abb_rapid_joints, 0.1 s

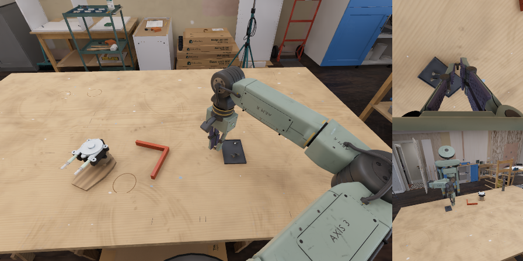R joints 66 93 -83 107 -83 94 -92, 696 -93 47, 0 5 -100, 73 68 3, 11. Torso joints 572. Base. Camera 238 -3 546, 73 -3 -68, -4 -100 0
MoveAbsJ [66.0,92.6,-82.9,106.8,-83.3,94.5,-91.5], vmax, fine, tool0;
g_MoveTo 10.7;
Set_torso [571.6];
Set_base [0.0,0.0,0.0];

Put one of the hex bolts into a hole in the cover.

MoveAbsJ [62.0,92.9,-82.8,110.0,-82.3,94.5,-91.3], vmax, fine, tool0;
g_MoveTo 0.0;
Set_base [0.0,0.1,0.0];
